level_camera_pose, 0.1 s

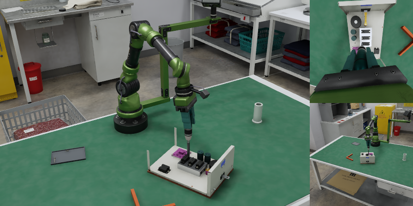R 104 696 1168, 13 99 -7, -45 -1 -89, 30. Camera 905, -2 46 89, 100 4 0
R526674542513599493455499411030

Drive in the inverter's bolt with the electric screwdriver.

R526674542513599493455499411021
